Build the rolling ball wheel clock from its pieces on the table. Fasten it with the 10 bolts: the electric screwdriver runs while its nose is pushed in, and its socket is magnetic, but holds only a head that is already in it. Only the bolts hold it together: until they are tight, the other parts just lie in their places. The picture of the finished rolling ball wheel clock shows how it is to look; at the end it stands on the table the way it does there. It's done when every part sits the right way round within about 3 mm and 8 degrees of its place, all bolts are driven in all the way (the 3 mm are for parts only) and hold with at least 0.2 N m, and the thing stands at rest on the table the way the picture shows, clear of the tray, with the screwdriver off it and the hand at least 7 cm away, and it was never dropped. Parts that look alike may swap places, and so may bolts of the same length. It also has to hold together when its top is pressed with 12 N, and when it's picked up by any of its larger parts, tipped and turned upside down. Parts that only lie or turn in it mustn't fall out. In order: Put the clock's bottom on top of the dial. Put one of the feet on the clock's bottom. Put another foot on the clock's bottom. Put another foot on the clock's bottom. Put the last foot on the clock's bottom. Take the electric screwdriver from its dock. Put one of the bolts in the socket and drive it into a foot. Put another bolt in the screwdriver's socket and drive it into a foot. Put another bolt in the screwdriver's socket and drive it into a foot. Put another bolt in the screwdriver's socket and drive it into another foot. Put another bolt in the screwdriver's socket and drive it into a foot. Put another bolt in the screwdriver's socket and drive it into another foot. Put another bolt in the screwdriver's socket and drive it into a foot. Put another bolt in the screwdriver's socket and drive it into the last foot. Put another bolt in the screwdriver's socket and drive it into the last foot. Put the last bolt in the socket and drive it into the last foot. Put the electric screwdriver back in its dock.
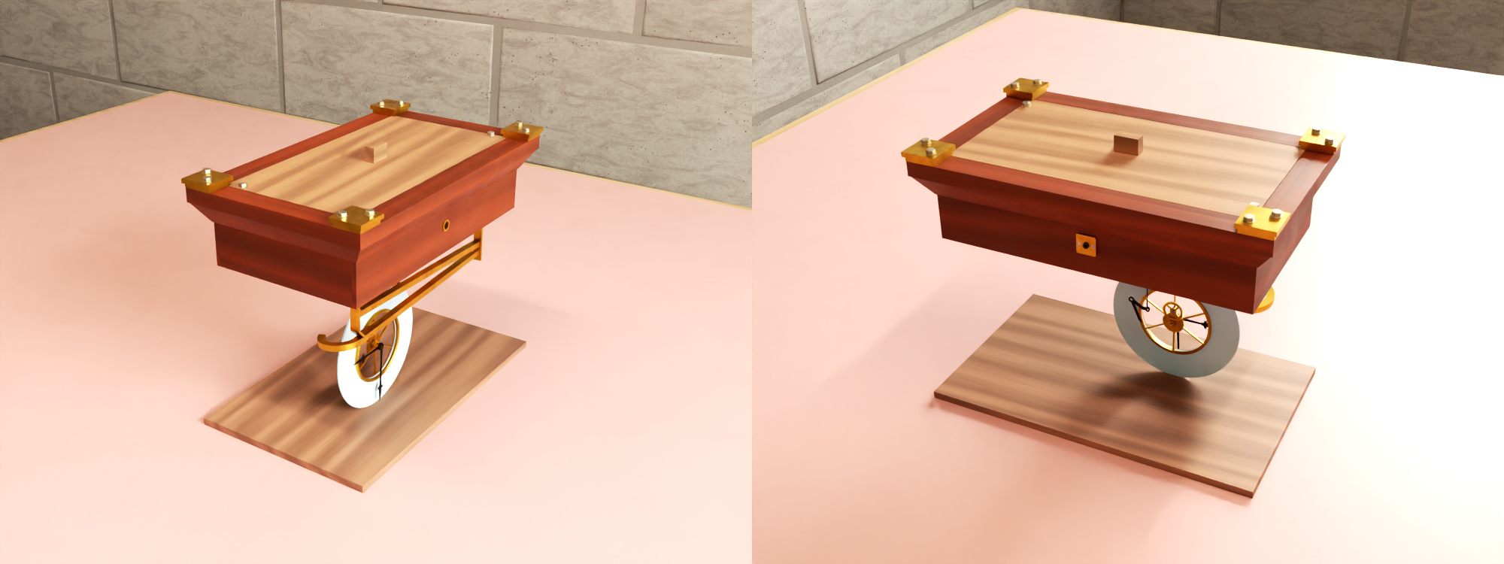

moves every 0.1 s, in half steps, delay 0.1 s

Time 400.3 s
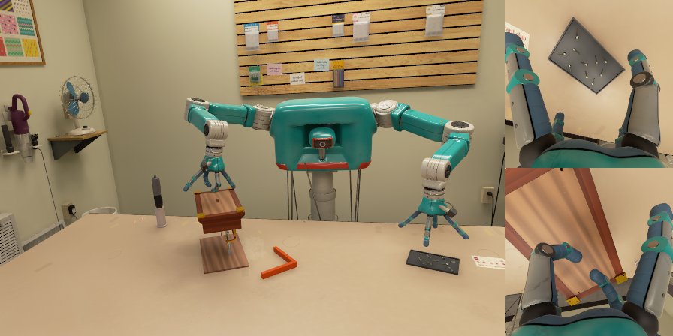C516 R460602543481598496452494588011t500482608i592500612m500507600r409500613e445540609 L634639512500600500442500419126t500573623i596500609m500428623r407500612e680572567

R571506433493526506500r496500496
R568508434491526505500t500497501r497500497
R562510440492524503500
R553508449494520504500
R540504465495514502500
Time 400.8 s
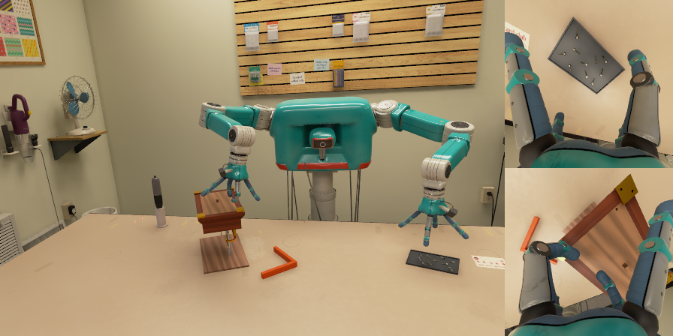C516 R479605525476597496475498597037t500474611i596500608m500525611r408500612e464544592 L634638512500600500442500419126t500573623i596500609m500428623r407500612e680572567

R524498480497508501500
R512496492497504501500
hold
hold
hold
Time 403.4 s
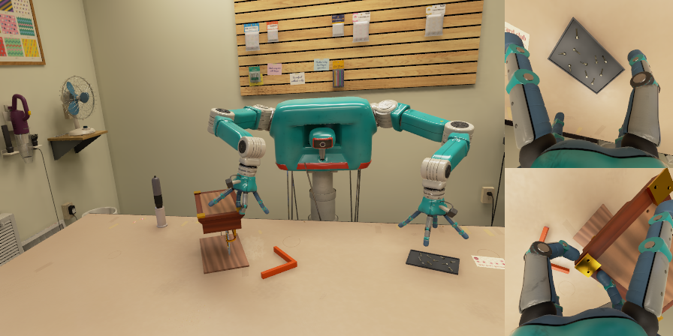C516 R482613521475597495481500598037t500475611i596500608m500525611r408500612e467548589 L634638512500600500442500419126t500573623i596500609m500428623r407500612e680572567

Rt500504499i497500502m500495498r498500499
Ri495500504m500496498r501500500
Ri495500504r502500501
Rt500502499i495500504m500498499r503500503
Ri495500504m500498500r506500504
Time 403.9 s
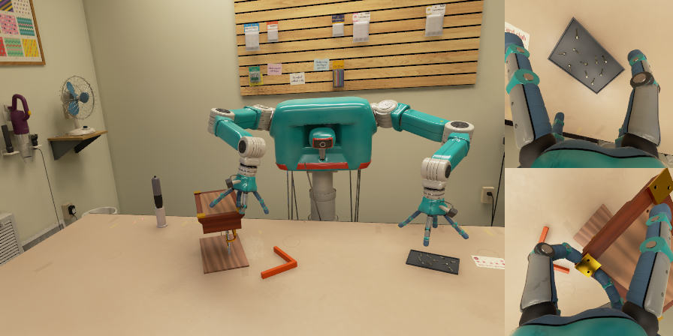C516 R482612521475597495481500598028t500479610i591500613m500520609r409500613e467548589 L634638512500600500442500419126t500573623i596500609m500428623r407500612e680572567

Rt500502500i495500504
Ri495500503
Ri497500502m500498500r503500502
Rt500502500
Ri498500501m500498500r502500501
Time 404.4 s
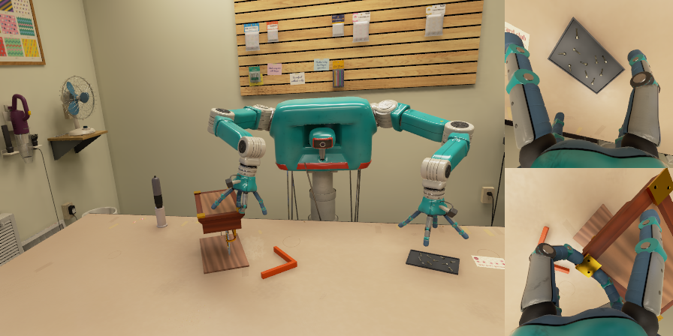C516 R482612521475597495481500598024t500481610i585500617m500518609r415500617e467548589 L634638512500600500442500419126t500573623i596500609m500428623r407500612e680572567

Rm500498500r502500501
Rm500497499
Rt500502500i499500501
hold
hold
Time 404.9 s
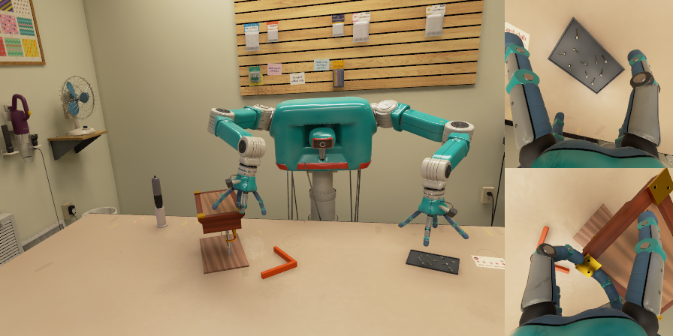C516 R482612521475597495481500598022t500482611i584500618m500518610r417500618e467548589 L634638512500600500442500419126t500573623i596500609m500428623r407500612e680572567

Rt500502499m500497499
Ri501500499
hold
Ri501500499
Rt500502499i499500500
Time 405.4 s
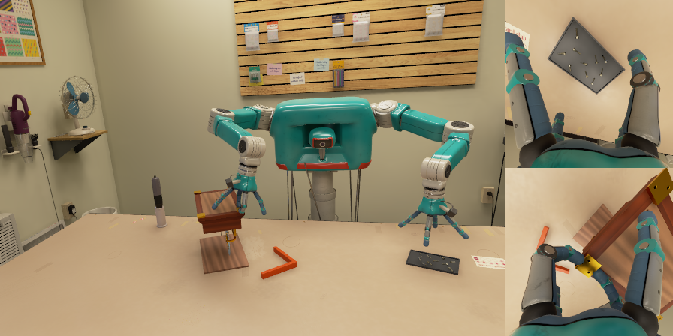C516 R482612521475597495481500598022t500482610i584500618m500518610r417500618e467548589 L634638512500600500442500419126t500573623i596500609m500428623r407500612e680572567

R502496501
R503496499
R501496498
hold
hold
R500498504
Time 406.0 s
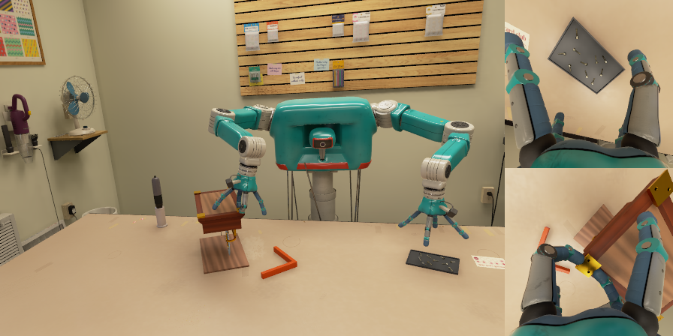C516 R482612520475597495481500598022t500482610i582500618m500518610r417500618e467548589 L634638512500600500442500419126t500573623i596500609m500428623r407500612e680572567

R499498502
R498498499
hold
R502496501
hold
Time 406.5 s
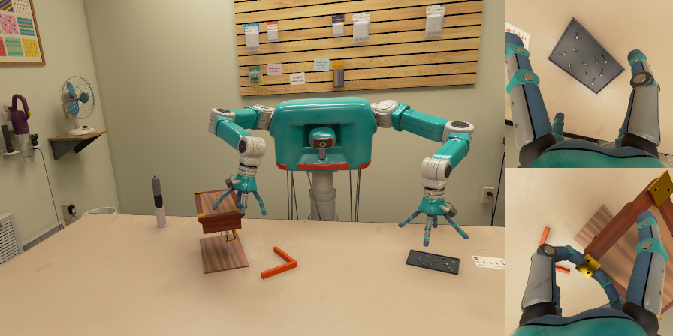C516 R482612520475597495481500598022t500482610i582500618m500518610r417500618e468548589 L634638512500600500442500419126t500573623i596500609m500428623r407500612e680572567

R503496503
R500496504
Rm500497499
R497498501
hold
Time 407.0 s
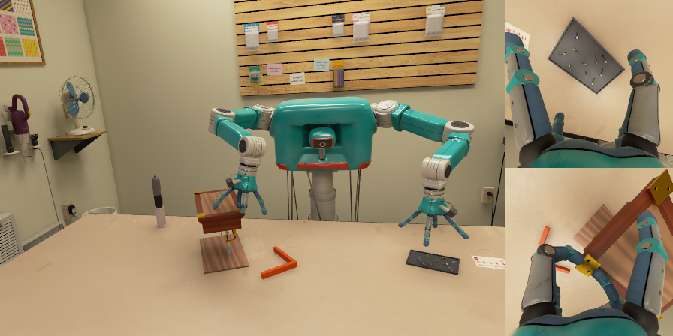C516 R482612521475597495481500598021t500482610i582500618m500517610r417500618e467548589 L634638512500600500442500419126t500573623i596500609m500428623r407500612e680572567

Rt500503499
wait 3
Rm500497499
hold
Rt500502499m500498499
Rt500501500m500499500
R499496502t500499500m500501500
Rt500498500m500502500
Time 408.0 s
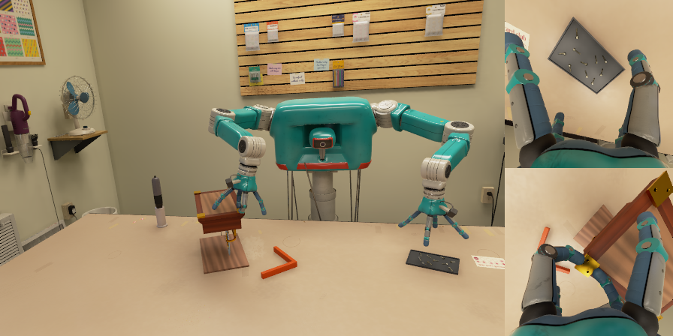C516 R482612520475597495481500598021t500483611i582500618m500517610r417500618e467548589 L634638512500600500442500419126t500573623i596500609m500428623r407500612e680572567

Rt500496500m500504500
Rt500496500i501500500r499500500
Ri507500496m500504500r493500496
Rt500498500i509500494m500503501r491500494
Ri510500493r491500493
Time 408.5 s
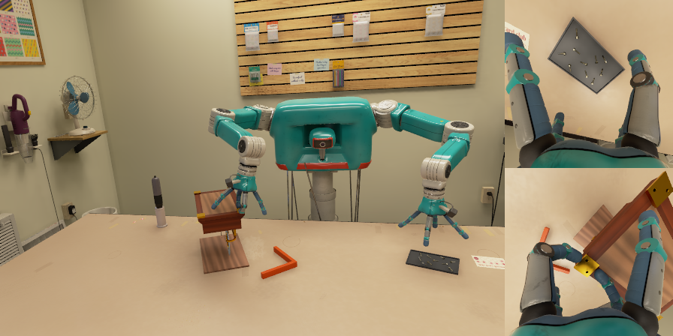C516 R482612520475597495481500598030t500478611i587500615m500521610r412500615e467548589 L634638512500600500442500419126t500573623i596500609m500428623r407500612e680572567

Ri508500494r493500494
Rr495500496
R501492503i503500498
R501486503r498500498
R499476502
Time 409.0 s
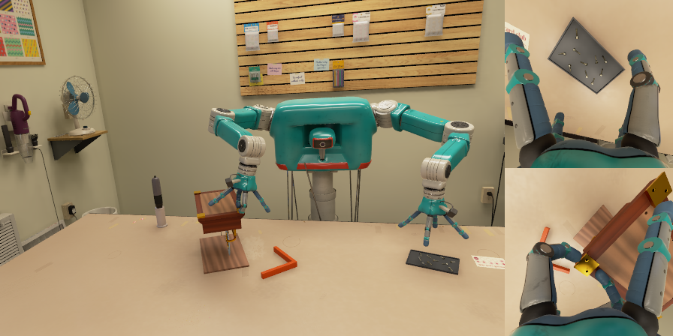C516 R482611520475597495481500598031t500477611i595500610m500522611r404500609e467547589 L634638512500600500442500419126t500573623i596500609m500428623r407500612e680572567

R499468502i502500498
R501470503i502500498
R503476503
R503484503
hold
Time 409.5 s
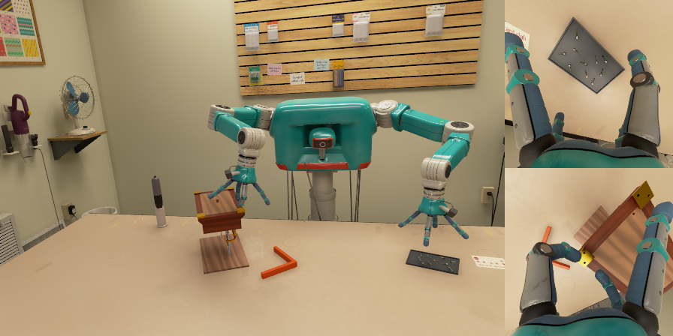C516 R482605521475597495481500598031t500477611i595500610m500522611r404500608e467544590 L634638512500600500442500419126t500573623i596500609m500428623r407500612e680572567

hold
R499498502
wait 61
Rt500500501
Rt500495505i499500500m500505505r502500503
Rt500483511i493500505m500520512r509500507
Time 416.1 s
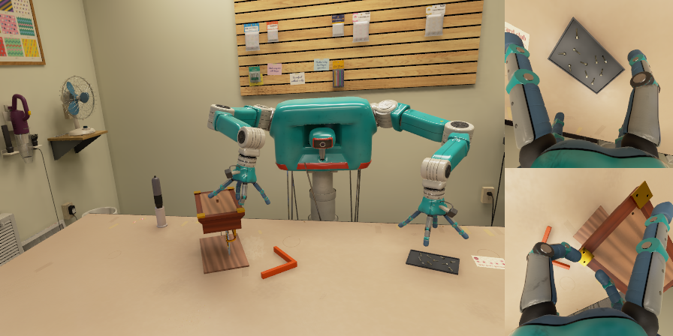C516 R482605521475597495481500598033t500476612i594500610m500523612r404500608e467544590 L634638512500600500442500419126t500573623i596500609m500428623r407500612e680572567

Rt500464513i484500510m500538514r518500512
Rt500460508i482500510m500544508r521500513
Rt500470502i487500506r516500509
Rt500481498i494500502m500518497
Ri499500499
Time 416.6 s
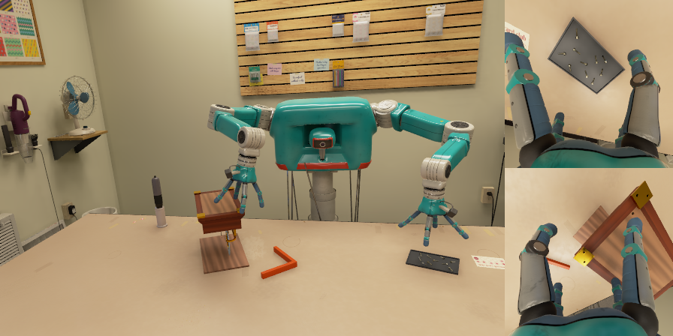C516 R482605521475597495481500598124t500432624i571500625m500570624r425500622e467544590 L634638512500600500442500419126t500573623i596500609m500428623r407500612e680572567

Ri502500498
Ri503500497
Ri504500497
hold
hold
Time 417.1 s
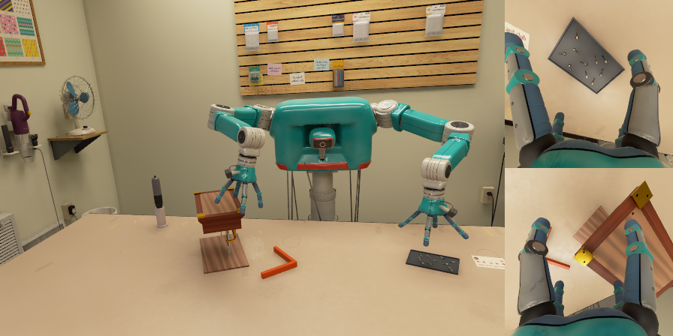C516 R482605521475597495481500598126t500427623i571500624m500573623r427500623e467544590 L634638512500600500442500419126t500573623i596500609m500428623r407500612e680572567

hold
hold
Rt500502500i499500500m500498500r502500500
R499486502500498500500t500510500i490500500m500490500r511500500
R498474504501494498500t500512500i488500500m500488500r512500500
R491464511503490497500t500511500i489500500m500489500r511500500
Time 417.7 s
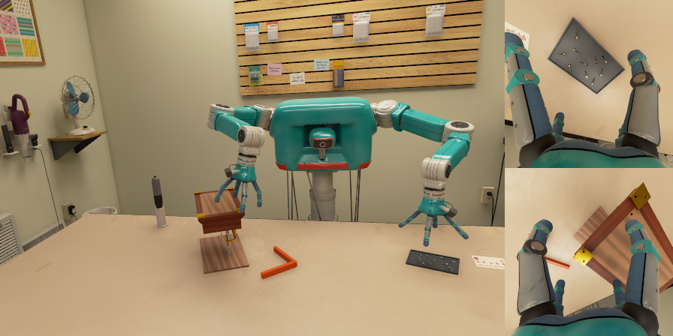C516 R482602521475597495479500598115t500435624i564500624m500564624r436500624e467543590 L634639512500600500442500419126t500573623i596500609m500428623r407500612e680572567

R479460523503488497500t500508500i490500500m500489500r511500500
R463464538503484497500t500506500i489500500m500489500r511500500e456472535
R446474553506480496500t500505500i489500500m500489500r511500500
R439486563506480496500t500505500i490500500m500489500r511500500
R437494568506480496500t500506500i490500500m500490500r510500500
